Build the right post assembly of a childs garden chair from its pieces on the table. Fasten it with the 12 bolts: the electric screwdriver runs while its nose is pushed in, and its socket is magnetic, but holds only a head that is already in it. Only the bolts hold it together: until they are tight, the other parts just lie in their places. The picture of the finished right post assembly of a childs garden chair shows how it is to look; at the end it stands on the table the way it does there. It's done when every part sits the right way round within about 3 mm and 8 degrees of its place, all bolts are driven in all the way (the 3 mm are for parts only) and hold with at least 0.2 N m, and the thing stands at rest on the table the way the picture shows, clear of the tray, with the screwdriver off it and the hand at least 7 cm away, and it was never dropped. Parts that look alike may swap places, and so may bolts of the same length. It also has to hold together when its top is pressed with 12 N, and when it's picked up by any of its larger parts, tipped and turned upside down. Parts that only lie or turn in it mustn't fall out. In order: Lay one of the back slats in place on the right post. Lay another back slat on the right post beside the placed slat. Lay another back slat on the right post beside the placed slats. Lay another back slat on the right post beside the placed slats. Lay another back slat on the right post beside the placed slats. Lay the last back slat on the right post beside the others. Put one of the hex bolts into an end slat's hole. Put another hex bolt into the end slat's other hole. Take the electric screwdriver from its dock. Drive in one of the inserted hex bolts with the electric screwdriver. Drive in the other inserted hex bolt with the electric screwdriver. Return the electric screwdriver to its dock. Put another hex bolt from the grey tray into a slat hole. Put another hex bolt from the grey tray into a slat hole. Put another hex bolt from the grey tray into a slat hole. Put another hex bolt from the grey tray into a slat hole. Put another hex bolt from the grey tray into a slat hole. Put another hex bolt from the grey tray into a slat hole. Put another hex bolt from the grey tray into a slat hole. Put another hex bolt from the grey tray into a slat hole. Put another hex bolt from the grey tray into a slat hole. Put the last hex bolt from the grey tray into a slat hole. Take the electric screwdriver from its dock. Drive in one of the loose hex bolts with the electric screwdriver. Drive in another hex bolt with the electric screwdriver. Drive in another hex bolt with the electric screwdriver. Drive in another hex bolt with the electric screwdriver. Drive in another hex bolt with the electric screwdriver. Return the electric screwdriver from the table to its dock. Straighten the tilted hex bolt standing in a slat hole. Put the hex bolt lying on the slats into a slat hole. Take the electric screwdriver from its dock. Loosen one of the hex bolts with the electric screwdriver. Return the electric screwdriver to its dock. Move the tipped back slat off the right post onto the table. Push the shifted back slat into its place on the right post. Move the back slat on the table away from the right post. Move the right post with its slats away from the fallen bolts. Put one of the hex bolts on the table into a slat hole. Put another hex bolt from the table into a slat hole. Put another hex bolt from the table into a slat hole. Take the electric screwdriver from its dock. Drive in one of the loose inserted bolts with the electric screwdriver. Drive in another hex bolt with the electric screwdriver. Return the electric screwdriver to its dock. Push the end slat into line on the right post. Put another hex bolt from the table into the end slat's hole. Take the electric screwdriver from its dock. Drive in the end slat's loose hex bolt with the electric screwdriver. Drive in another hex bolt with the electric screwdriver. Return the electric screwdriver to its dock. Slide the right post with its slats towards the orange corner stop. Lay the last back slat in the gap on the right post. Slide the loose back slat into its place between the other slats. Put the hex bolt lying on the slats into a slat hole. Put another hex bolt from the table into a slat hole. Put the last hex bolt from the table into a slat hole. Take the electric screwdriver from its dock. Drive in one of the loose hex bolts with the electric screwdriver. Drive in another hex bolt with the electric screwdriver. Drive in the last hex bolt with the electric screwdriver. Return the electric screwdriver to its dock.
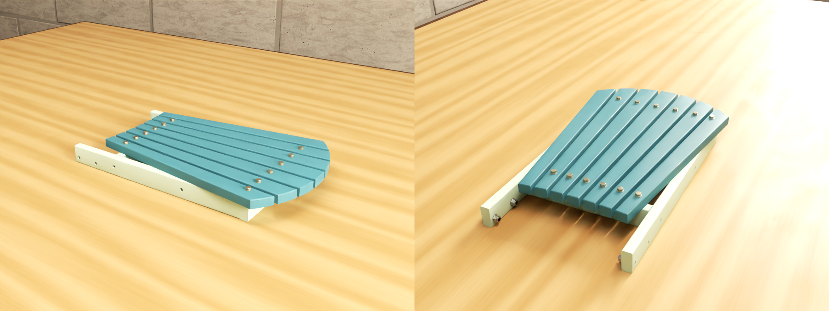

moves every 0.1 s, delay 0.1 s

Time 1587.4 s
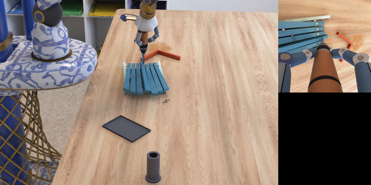C529 R506683693491588547556466575029t500475645i518511644m483513644e453571652

R500503494505500500500t499521490
R500503494506500501500t499521490
R501503494506500501500t499521490
R501503494505499500500t499521490
R500504494505500500500t499520490
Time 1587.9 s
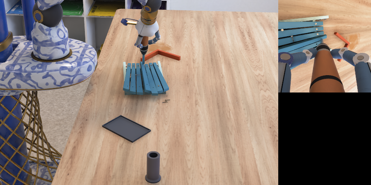C529 R506684690490584554557460572029t500475645i518511644m483513644e455574647

R500504494505500500500t499520490
R501504494505500501500t499520490
R501504495505500501500t499520491i479487487
R500504495506500500500t499520491
R500504495506499500500t499520491
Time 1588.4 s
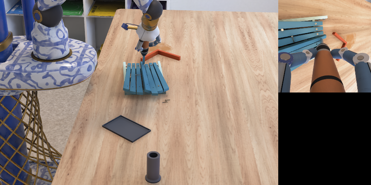C529 R506686687490578562557453568029t500476645i518511644m483513644e458577640

R500504495505499501500t499520491
R501505495505500501500t499520491
R500505495505500501500t499520491
R500505495506500500500t499520491
R500505496506499500500t499520491
